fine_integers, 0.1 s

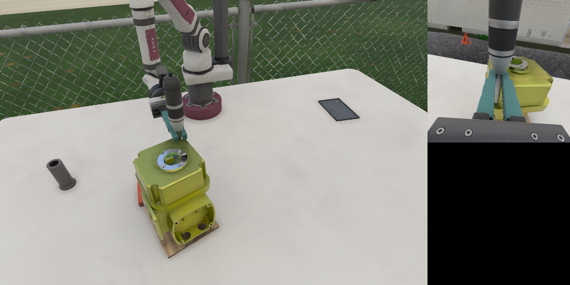R 415 -119 206, 97 17 -15, 17 -99 1, 10. Camera 866 -125 561, -74 15 -65, 22 97 -4
41512,-11929,20590,-22927,-2085,-19807,962

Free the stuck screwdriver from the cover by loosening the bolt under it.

41512,-12042,20610,-22897,-1980,-19763,0
